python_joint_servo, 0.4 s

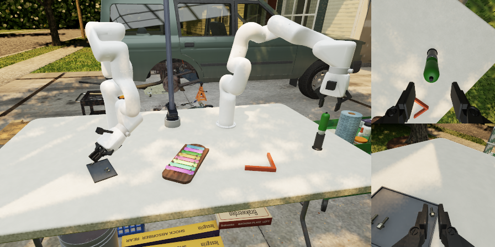R joints 35 7 -11 167 -100 60 166, 364 -392 801, 53 -71 -45, -76 -64 12, 17. L joints -98 15 58 105 -13 68 84, 424 694 999, 0 0 -100, 87 50 0, 60. Camera 1308 -144 1360, -90 16 -41, 17 99 0
right.servo_j([0.609, 0.124, -0.196, 2.909, -1.742, 1.053, 2.890])
right.gripper.move(0.017)
left.servo_j([-1.712, 0.256, 1.021, 1.830, -0.235, 1.183, 1.473])
left.gripper.move(0.060)

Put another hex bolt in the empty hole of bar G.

right.servo_j([0.617, 0.082, -0.188, 2.926, -1.713, 1.061, 2.858])
